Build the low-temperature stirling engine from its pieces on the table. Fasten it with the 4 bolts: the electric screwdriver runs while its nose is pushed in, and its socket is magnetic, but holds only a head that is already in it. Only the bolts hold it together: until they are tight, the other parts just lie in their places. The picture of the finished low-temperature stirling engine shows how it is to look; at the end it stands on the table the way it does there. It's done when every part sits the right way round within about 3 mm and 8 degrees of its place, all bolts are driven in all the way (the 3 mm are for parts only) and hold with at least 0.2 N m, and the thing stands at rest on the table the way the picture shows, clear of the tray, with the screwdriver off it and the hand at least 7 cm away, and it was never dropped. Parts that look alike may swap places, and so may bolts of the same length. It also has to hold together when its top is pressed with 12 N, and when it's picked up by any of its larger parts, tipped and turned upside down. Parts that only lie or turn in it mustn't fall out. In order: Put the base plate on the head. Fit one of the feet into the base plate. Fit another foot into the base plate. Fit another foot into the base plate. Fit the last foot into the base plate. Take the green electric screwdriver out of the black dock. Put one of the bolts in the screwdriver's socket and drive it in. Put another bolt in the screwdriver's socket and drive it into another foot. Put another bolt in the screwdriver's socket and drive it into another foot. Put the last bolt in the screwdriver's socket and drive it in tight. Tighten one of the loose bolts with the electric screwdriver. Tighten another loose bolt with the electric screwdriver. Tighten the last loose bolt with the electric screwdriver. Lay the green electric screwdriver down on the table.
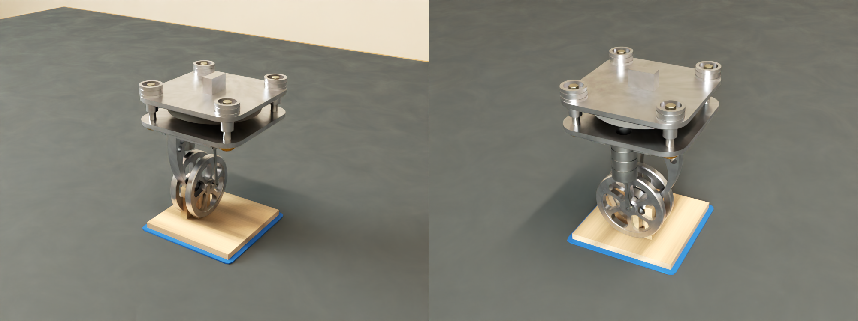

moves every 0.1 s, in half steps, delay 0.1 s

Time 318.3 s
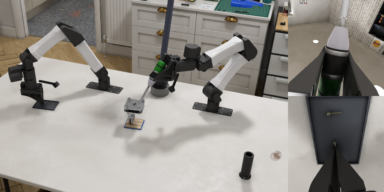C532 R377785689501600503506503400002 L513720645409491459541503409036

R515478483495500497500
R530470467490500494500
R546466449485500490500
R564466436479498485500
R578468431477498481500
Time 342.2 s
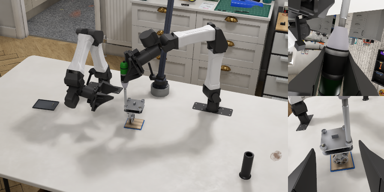C532 R473745652595522480480498402075 L481721641415544471534504406036

hold
hold
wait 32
L491450499
L493458500493500515500
L496470500495500511500
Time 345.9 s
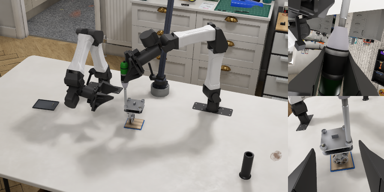C532 R473745652595522480480498402075 L481721641415544471534504406036

L502492501500500504500
L510516506503500495500
L519546514507502485500
L531576515511500474500
L543600522515500465500
L553620524520500456500
L560636528522500450500
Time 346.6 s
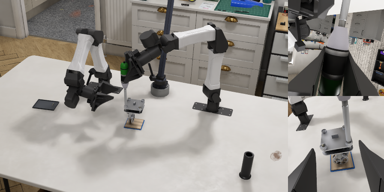C532 R473745652595522480480498402075 L481722641415545471534504406036

L566646534524500447500
L569648529525500445500
L568652531
L564652533527502442500
hold
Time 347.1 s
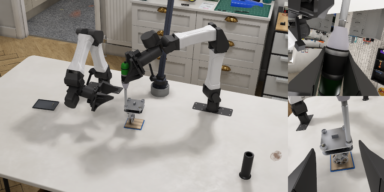C532 R473745652595522480480498402075 L482723641415544471534504406036

hold
hold
hold
hold
hold
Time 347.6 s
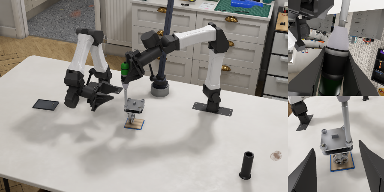C532 R473745652595522480480498402075 L482723641415544471534504406036

hold
hold
L567652532
hold
hold
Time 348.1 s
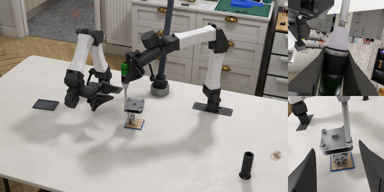C532 R473745652595522480480498402075 L482723641415544471534504406036

hold
hold
hold
hold
hold
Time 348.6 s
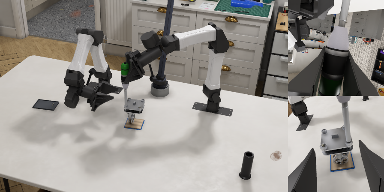C532 R473745652595522480480498402075 L482724641415544471534504406036

hold
L564646530525500445500
L560636528523500448500
L552618523521500454500
L539596517516500463500
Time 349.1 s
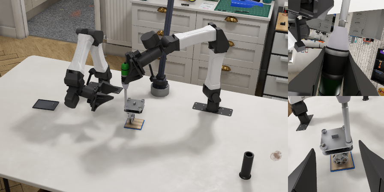C532 R473745652595522480480498402075 L482723641415544471534504406036

L524562515510502476500
L513528506506500490500
L502500504501500498500
L494478501499502506500
L493466496495500511500
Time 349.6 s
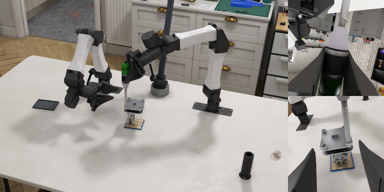C532 R473745652595522480480498402075 L482722641414542471534504406036

L488458500494502513500
hold
L490458496
hold
hold
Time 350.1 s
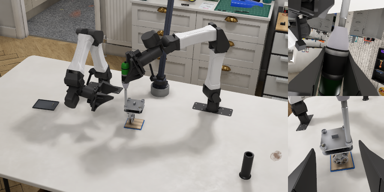C532 R473745652595522480480498402075 L482722641414542471534504406036

hold
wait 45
L489456498493500515500
L490452496494500517500
L492450495492500521500
L494446501489500526500
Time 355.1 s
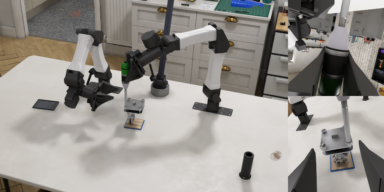C532 R473745652595522480480498402075 L482722641414542471534504406036

L499442502487500532500
L506442501486500538500
L508442505483500542500
L514442508482500543500
L516442505481500545500
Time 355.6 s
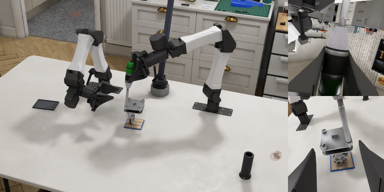C532 R473745652595522480480498402075 L486722643409529469534504406036

L517442506481500545500
L517442511480500547500
L520442510481500545500
L522440507481500545500
L519436507482500543500
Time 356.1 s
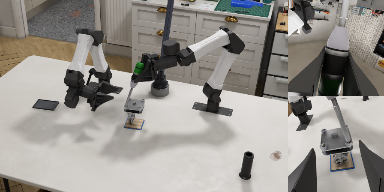C532 R473745652595522480480498402075 L493723645406508467534503406036

L518430509483500542500
L515420507483500539500
L512412503484500537500
L508406505485502535500
L507406504486502534500
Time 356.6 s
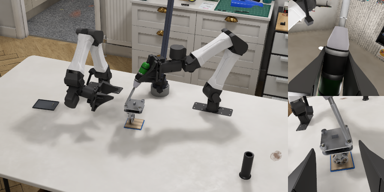C532 R473745652595522480480498402075 L496722646406495467533503406036

L506412501
L506418501
L506424501
L506426501
hold
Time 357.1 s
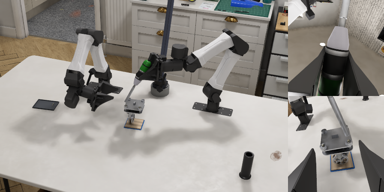C532 R473745652595522480480498402075 L497720647406492467533503406036

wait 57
R500502500500500500497
R496506502497498505500
R492510505492498509497
R486518510481494519500
R477524514470492529497
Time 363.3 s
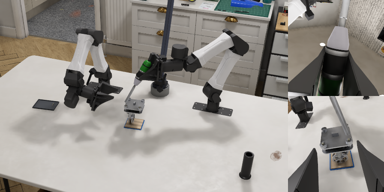C532 R473746652595524480481495402069 L497720647406492467533503406036

R465532518459486538500
R457538520452482546497
R447544521449478551500
R439546523452476555497
R430548522456474555500
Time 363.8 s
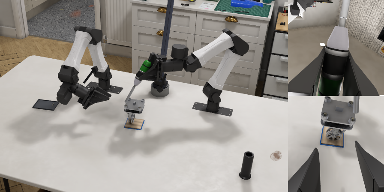C532 R464755657586547480501460408063 L497720647406492467533503405036

R421548521458472556497
R411546522461470558500
R402542524466468559497
R396536527470466559500
R393530527476464558497
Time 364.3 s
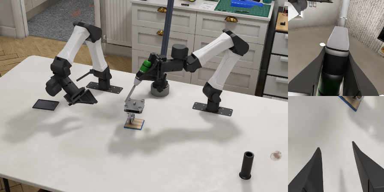C532 R445767663561576478545443431054 L497720647406492467533503406036

R389524530481464557500
R388520532488464554497
R388520536495466549500
R390522540503466544497
R393524546509466539500
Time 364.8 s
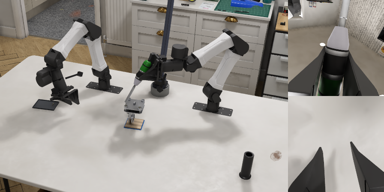C532 R418774671528594480584466458048 L497720647406492467533503406036

R399530548515466533497
R408530549518468528500
R420524544519472522497
R438514535517478515500
R456510525513484510497
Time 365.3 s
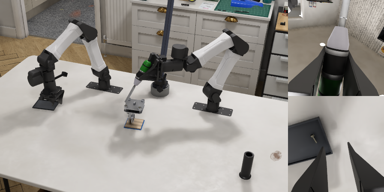C532 R395780683505600497598494482039 L497720647406492467533503406036

R474506515506490506500
R487502506501496503497
hold
R500502500500500500497
R500502500
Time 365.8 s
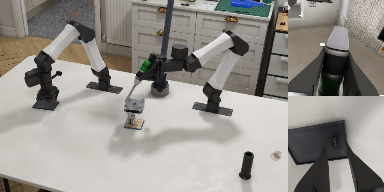C532 R389781686501600502599500490033 L497720647406492467533503406036

R498502503502500501497
R499502502
R499502502500502500497
hold
R500502500500500500497
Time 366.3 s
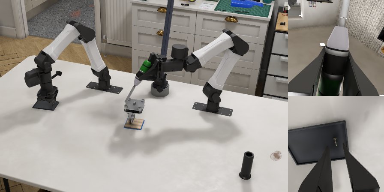C532 R389781686500600502599500489024 L497720647406492467533503406036

hold
R500502500500500500497
hold
R500502500500500500497
hold
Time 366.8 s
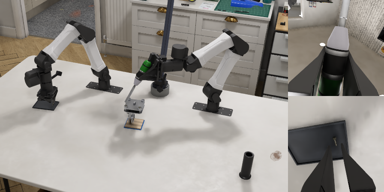C532 R389781686500600502599500489018 L497720647406492467533503406036

R499502502500500500497
hold
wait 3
R500504500
R501508498
R500510500
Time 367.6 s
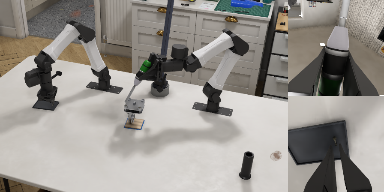C532 R389781686500600502599500490012 L497720647406492467533503406036

R502512501
R503516499
R503516499
R502514501
R502512501
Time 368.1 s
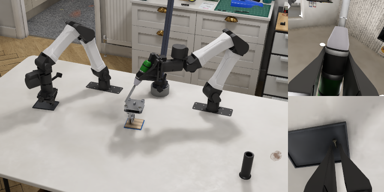C532 R389784686500600502599500490012 L497720647406492467533503406036

hold
R503506499
hold
hold
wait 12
R502504501503500499497
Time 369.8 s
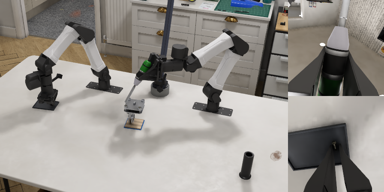C532 R390785686500600502599500490012 L497720647406492467533503406036

hold
R500502500500500500497
hold
R501504498500500500497
hold
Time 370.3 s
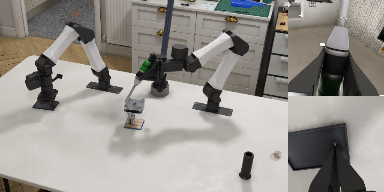C532 R389785686500600502599500489001 L497720647406492467533503406036

hold
R500502500500500500506
hold
hold
hold
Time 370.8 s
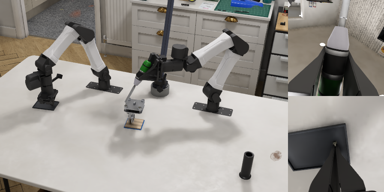C532 R389785686500600503599500489001 L497720647406492467533503406036

hold
hold
hold
hold
hold
hold
hold
hold
hold
hold
L503424502
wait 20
R501502498
R501498498
R503490499
R509482494498502496500
R518474486493508496500
R536468473489516491500
R557468465485522486500
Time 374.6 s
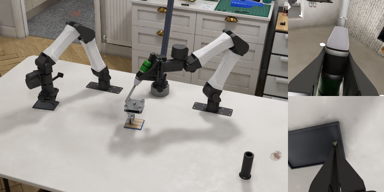C532 R393782684503600501599497486002 L497720647406492467533503405036

R578474454483528478500
R595478451486534470500
R602482453490536463500
R606482458495536459500
R610478460499538457500
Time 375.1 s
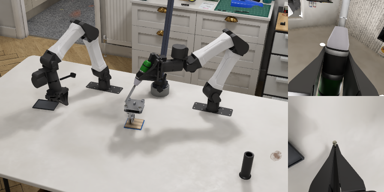C532 R413777673525596486588472462002 L497720647406492467533503405036

R612474461504538453500
R611466466509538451500
R607460468513536449500 L503422502
R606454470520536446500 L500416504488504523500
R602448472525536445500 L495408508486510519500
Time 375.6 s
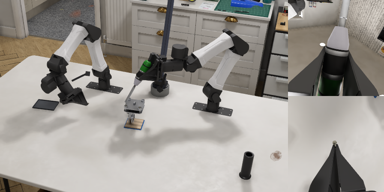C532 R440769664556580478554445436002 L497720647406492468532503405036

R597444473531534444500 L487392520483520513500
R589442475534532441500 L479378522481526507500
R580440477539528442500 L468368520480532502500
R572442479542526444500 L456366517482536498500
R562448480547522447500 L444374510488538497500
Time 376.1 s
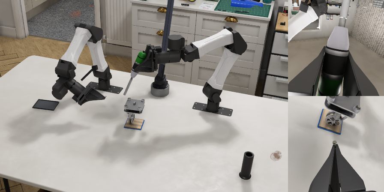C532 R462755657582553477507452413002 L492711651401504488512496401036

R552456481550520446500 L438390501492534497500
R539468482548516454500 L444410496493526500500
R529478483542512463500 L454430495493520503500
R520486487531508472500 L470442495494514510500
R513492491521504482500 L482448496
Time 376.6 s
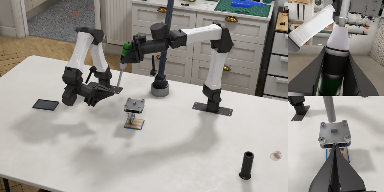C532 R472746653594527479482490402002 L480703652403521512487499401036

R507498497511502490500 L492448497
L494444499
R501500498 L495444497
hold
hold
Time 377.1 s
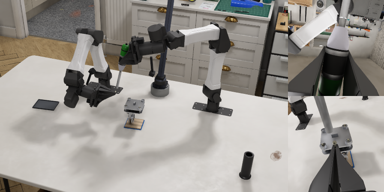C532 R473746652595523480480497402002 L479704652403521514486500401036

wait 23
L494442499
L493444500487502520500
R500502500 L494448499
L493450500
L493454503489502521500
L492452505488502523500
L493450503
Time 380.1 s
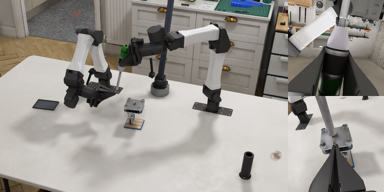C532 R473746652595523480480497402002 L478706652403522514486499401036

L494442501
L494438501
R501498498 L495442504489502521500
R501496498500502496500 L496446502491500518500
R501494498 L499452502
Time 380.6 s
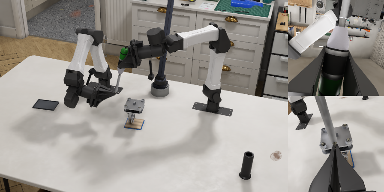C532 R473746652595523480480497402002 L478708652403521514486499401036

R501490498 L499456502490502515500
R499486497499502494500 L496460502493502512500
L495464504
R500484496 L496466500495500511500
L494466499
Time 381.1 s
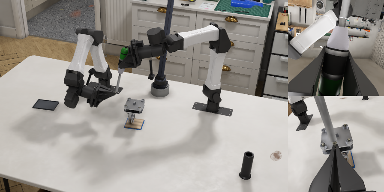C532 R473746652595522479479498402002 L478708653403522514486499401036

R500484496
hold
L491466499
hold
hold
L491464499
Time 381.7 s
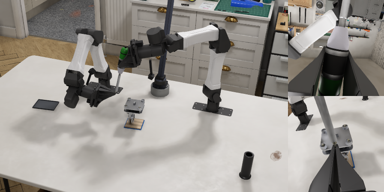C532 R473745652595522480480498402002 L478708653403522514486499401036

L489464498
L488464497496500510500
L486462496496500507500
L482464496496502502500
L479464496497502501500
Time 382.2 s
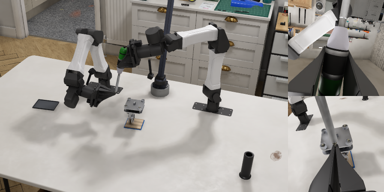C532 R473745652595522480480498402002 L477708652404524514486500401036

L479468496498500499500
R500484496497504493500 L480470497498496499500
L485472498499490502500
R500482496 L488474497500482504500
L491472499500478507500
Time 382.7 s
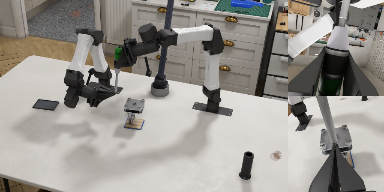C532 R473745652595522479479497402002 L474708651406532511489504401036

R500480496498502492500 L491470499500476507500
L496468500499480509500
L497468501498484511500
hold
hold
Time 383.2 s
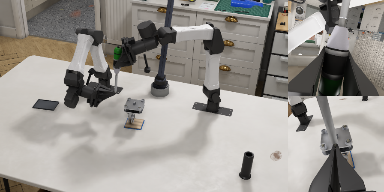C532 R473745652595522479479498402002 L473707651406534495507506400036

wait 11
L496468502496498510500
L496468502496494510500
L496468500498490511500
L496470500499484509500
L496470500499480509500
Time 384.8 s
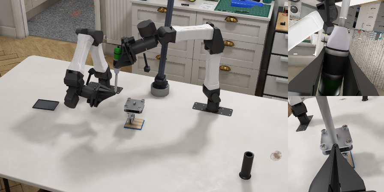C532 R473745652595522479479498402002 L473708651407534490512506401036

L497470501498478511500
L498470499498478511500
L498470499498482511500
L498470499498488511500
hold
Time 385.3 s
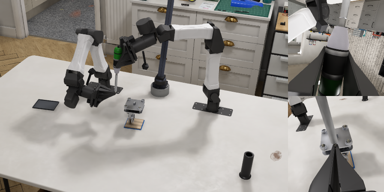C532 R473745652595522479479498402002 L473708650410535475529506405036

L497470501498498511500
hold
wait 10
L497470501498496511500
L496470500499490509500
L496472500499484509500
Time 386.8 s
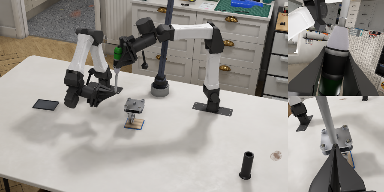C532 R473745652595522479479498402002 L473708650411535472532507406036

L495472497499480509500
L495472497501476510500
L495474497502476508500
L495474497499480509500
L496474500499486509500
